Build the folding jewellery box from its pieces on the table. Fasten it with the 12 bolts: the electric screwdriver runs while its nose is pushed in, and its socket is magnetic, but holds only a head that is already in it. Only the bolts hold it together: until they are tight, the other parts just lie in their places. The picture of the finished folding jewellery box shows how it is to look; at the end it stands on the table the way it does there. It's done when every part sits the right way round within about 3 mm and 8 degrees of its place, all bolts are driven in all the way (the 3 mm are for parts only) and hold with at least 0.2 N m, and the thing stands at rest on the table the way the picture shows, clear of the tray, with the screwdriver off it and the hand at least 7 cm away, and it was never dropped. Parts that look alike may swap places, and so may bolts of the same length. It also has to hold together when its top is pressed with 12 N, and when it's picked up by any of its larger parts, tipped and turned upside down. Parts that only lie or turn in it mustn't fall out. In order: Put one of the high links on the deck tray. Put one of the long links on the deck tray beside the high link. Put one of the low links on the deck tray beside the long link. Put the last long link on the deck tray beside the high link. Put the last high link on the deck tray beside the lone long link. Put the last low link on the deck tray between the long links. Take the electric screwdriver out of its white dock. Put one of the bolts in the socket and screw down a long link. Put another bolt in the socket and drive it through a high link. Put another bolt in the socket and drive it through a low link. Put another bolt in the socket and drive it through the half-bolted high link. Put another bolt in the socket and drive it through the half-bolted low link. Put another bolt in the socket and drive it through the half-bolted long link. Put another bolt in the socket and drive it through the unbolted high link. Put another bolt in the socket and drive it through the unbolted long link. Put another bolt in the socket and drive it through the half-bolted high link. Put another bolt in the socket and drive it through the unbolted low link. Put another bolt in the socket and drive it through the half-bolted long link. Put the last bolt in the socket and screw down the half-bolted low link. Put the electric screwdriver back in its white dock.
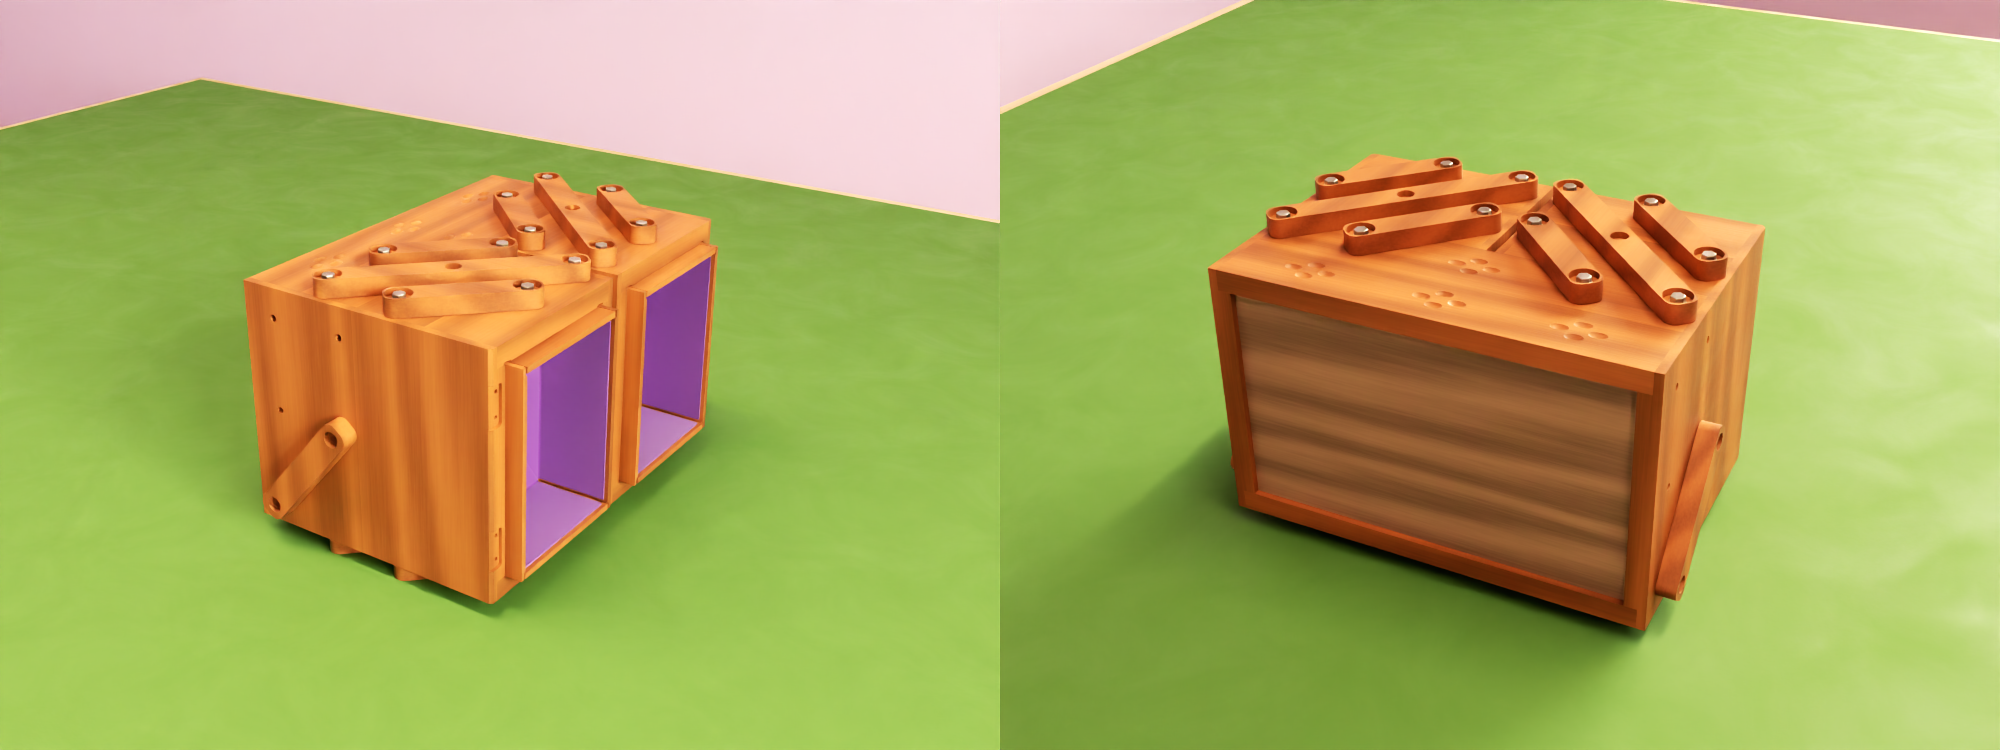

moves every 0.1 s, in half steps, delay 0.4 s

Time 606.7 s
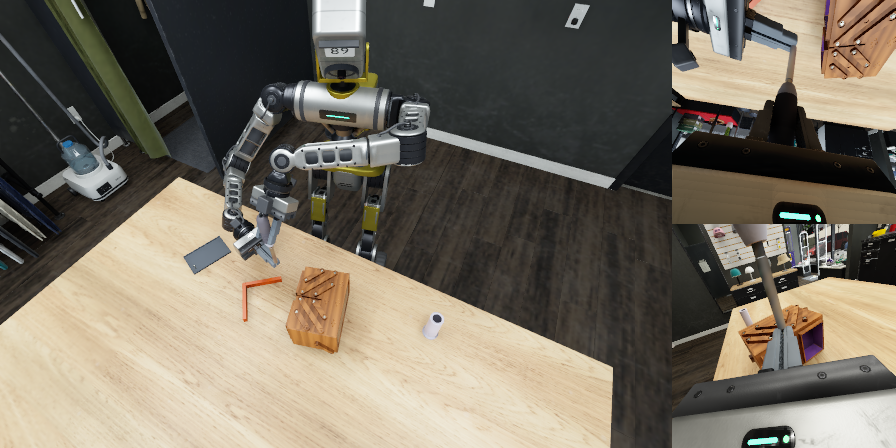C551 R449702378570509429429500430002e399701488 L447670376468583454582500443029e536622407

hold
hold
hold
R500500500
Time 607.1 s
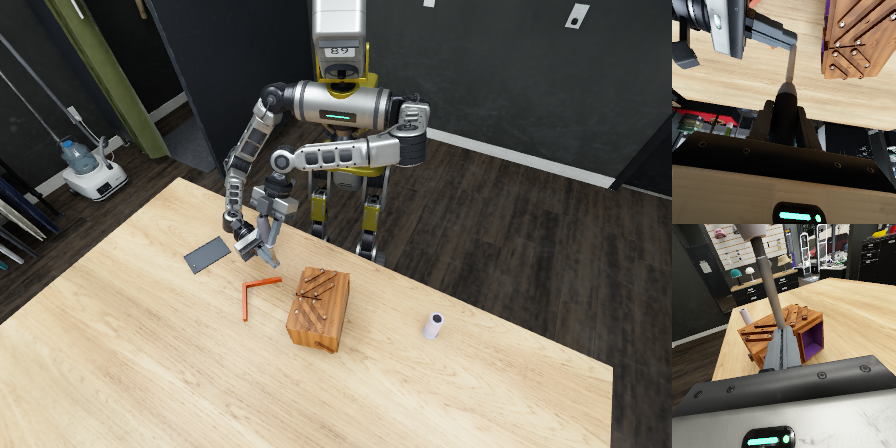C551 R448703378570509429429500429001e401702488 L447671376468583454582500443029e536622407

hold
hold
hold
hold
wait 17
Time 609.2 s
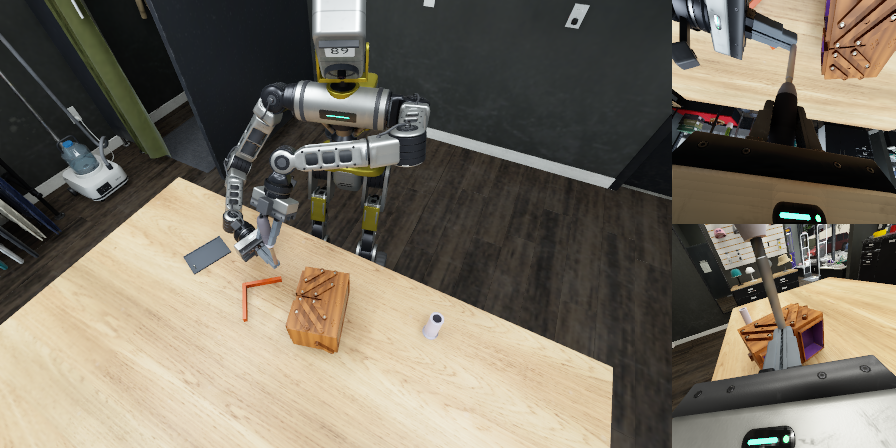C551 R448704378570509429429500429001e401702488 L447671376468583454582500443029e536622407

hold
R500498500500500500514
R500498500500500500512
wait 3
R500500500
R498502503 L498496499
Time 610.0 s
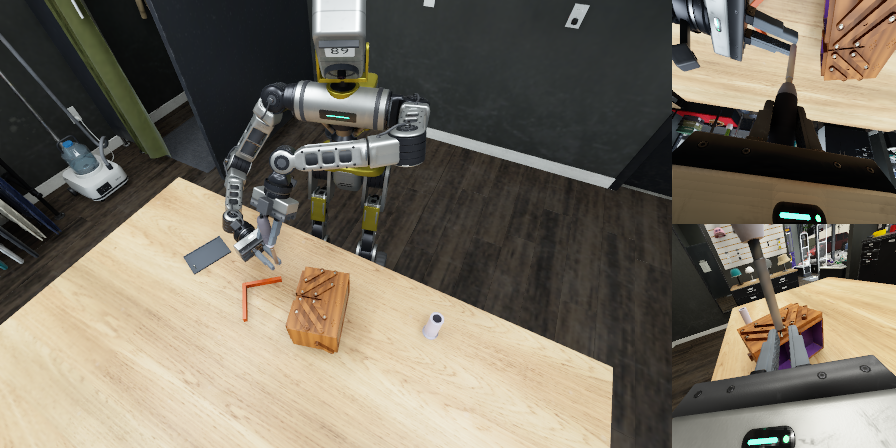C551 R448704378570509429429500429013e400702488 L447671376469583455582499443029e536622407

R491506511 L500484500
R478510522504500498500 L504468493500500500500
R458516535519502493500 L516450474500498500500
R444518539534504486500 L531446453500496500500
R443518533550508479500 L549462434500494500500
R446518524559514475504 L559482421500494500500
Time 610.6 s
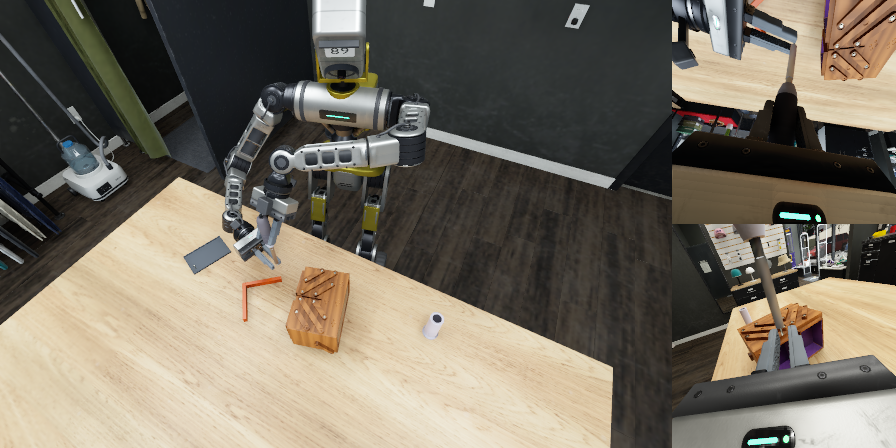C551 R447704379570509429429500429013e400703489 L447670376469584455582500443029e536622407

R446518519562518474500 L565498415500492500500
R445518521563520473497 L564508413499492502500
R446518519562522474500 L563518414499494502500
R446518516561526476500 L562528416500492500500
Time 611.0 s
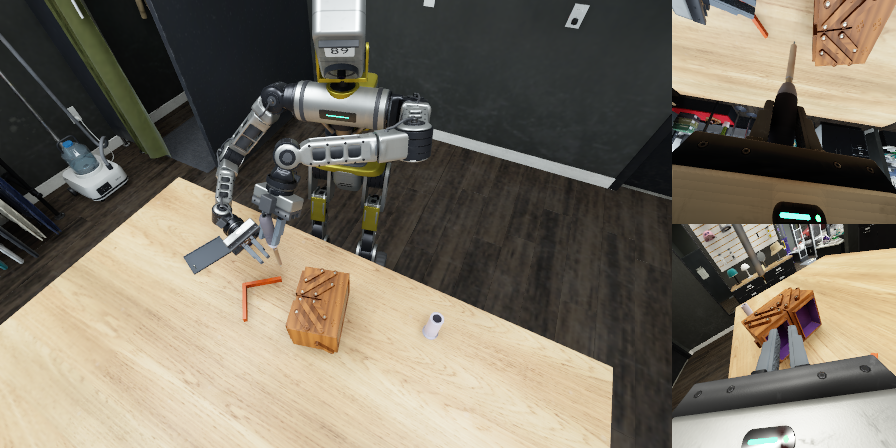C551 R437707386569519430428524435013e392696496 L453661367470584454584500445029e540620407

R446518516560530478500 L556540419500492500500
R443516517560532478500 L547546430498494499500
R444516515559536480500 L535552449498494499500
R444516515556538480505 L521550468
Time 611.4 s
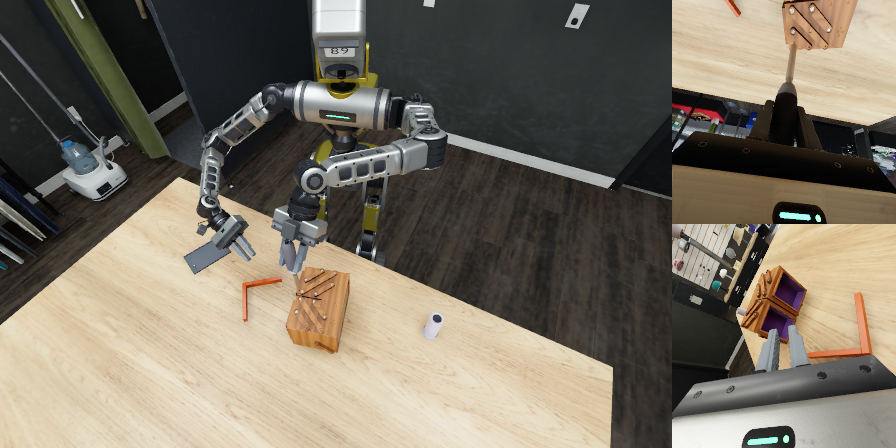C551 R425711390565538434429562467014e382684498 L468662348472583453586500449029e548624405

R444518515555540482500 L510540487
R444518515554544484500 L504524498
R446518516551548484497 L499510502
R446520516549548488500
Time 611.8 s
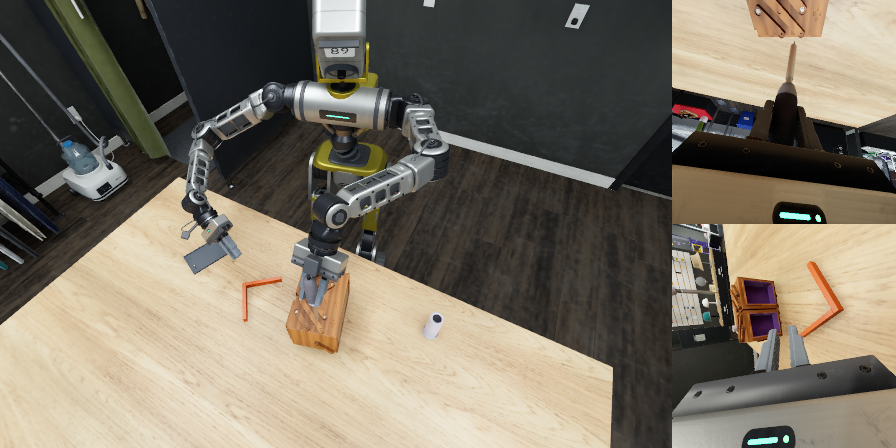C551 R412715393557557441439577516014e378675497 L478673333475584451589500454029e550631403

R444522515548550489500
R445520514546554490500
R447520515545556492500
R448522513543556495500
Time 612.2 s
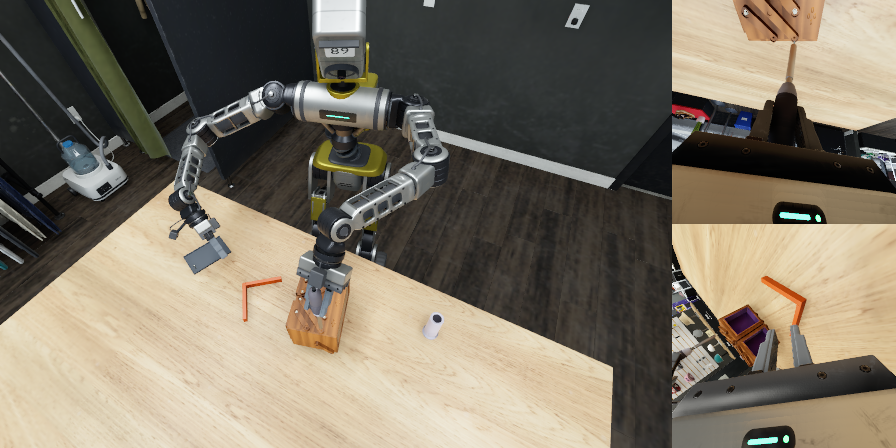C551 R400719397547573450462568563016e376670496 L480679331475583451589500454029e550634402

R448524513539558498500
R448524513538560499500
R449526511537562501500
R450528509533562504500
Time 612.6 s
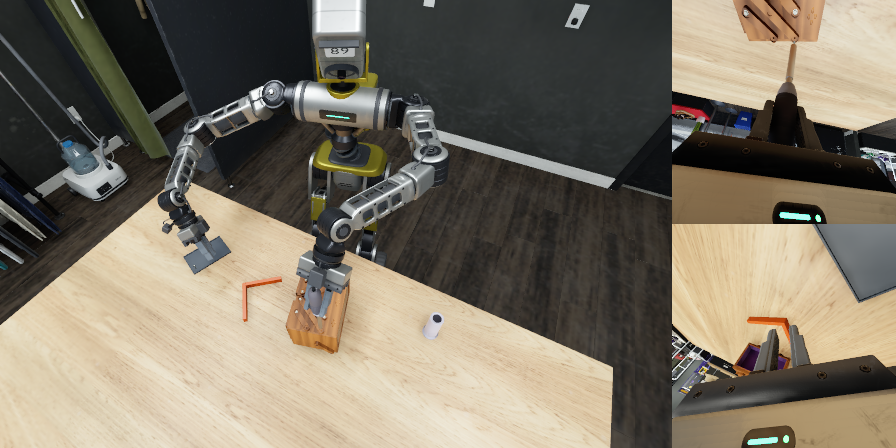C551 R388724400535585462498541591016e376668492 L480679331475583451589500454029e550634402

R450532509531562507500
R454538510525558508500
R463546508519546507500
R474550505513530506500
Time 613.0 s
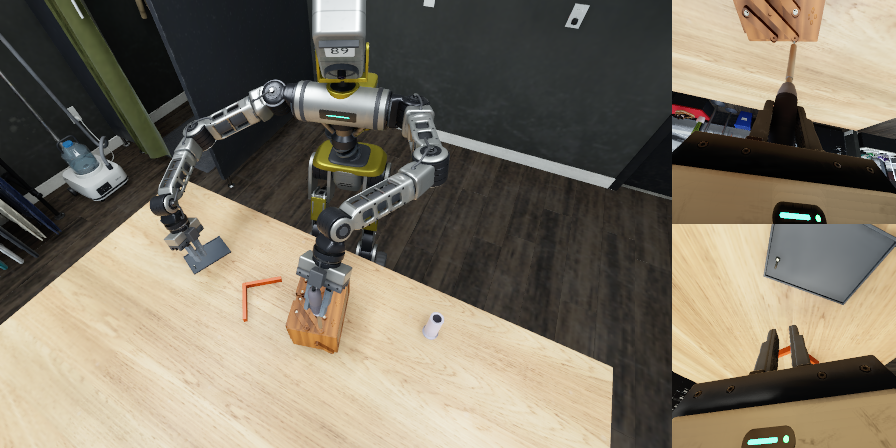C551 R376729402522595476541514590016e377667486 L480679331475583451589500454029e550634402

R487542502505514503500
R497528501
R499512502
hold
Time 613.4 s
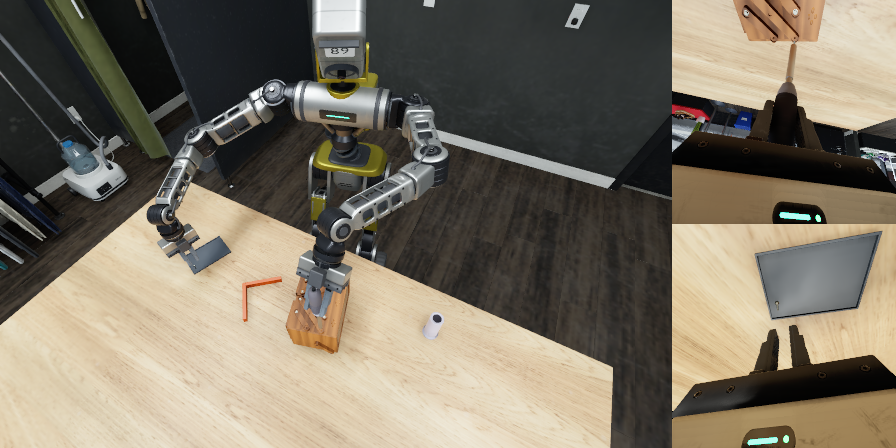C551 R366738404510599488574501567016e380669479 L480679331475583451589500454029e550634402

hold
hold
hold
hold
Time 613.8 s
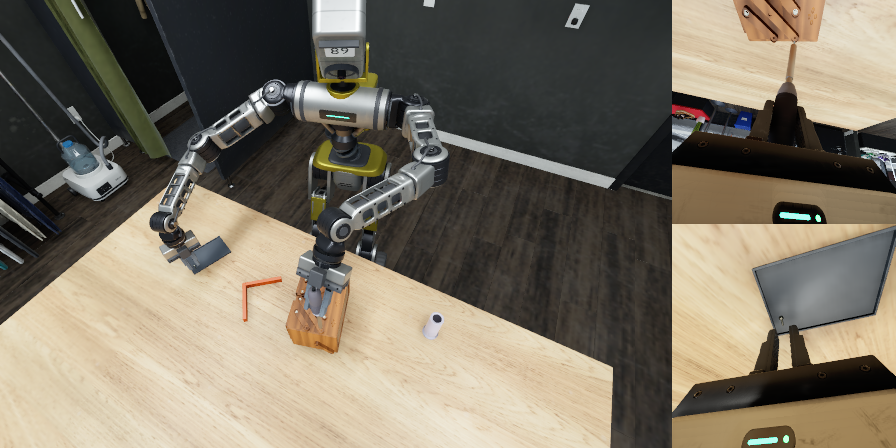C551 R365744405508599490578500562016e382672477 L480679331475583451589500454029e550634402

hold
hold
hold
hold
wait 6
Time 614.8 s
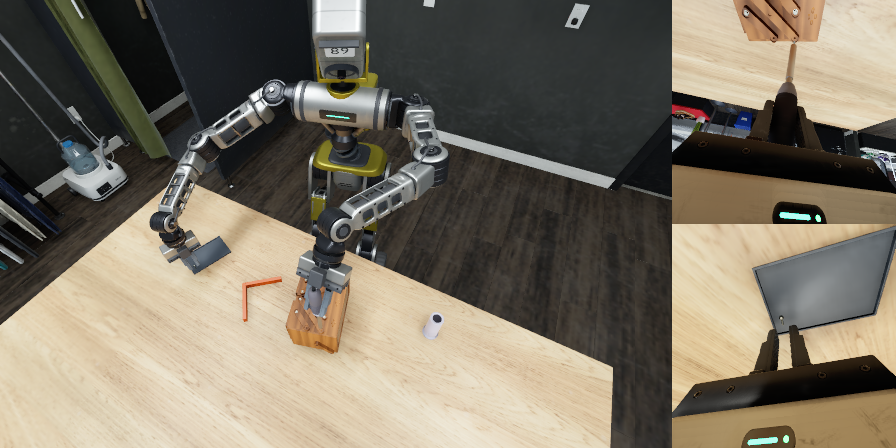C551 R365744405508599490578500562016e382672477 L480679331475583451589500454029e550634402

hold
hold
hold
hold
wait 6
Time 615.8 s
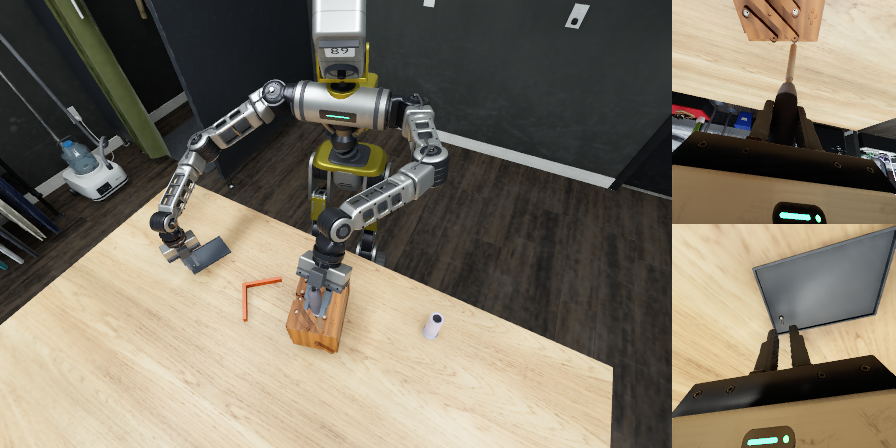C551 R365744405508599490578500562016e382672477 L480679331475583451589500454029e550634402

hold
hold
hold
hold
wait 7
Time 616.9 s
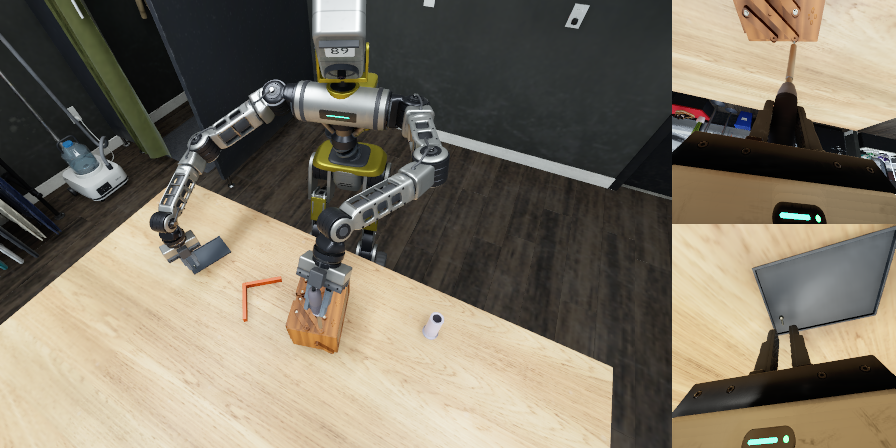C551 R365744405508599490578500562016e382672477 L480679331475583451589500454029e550634402

hold
hold
hold
hold
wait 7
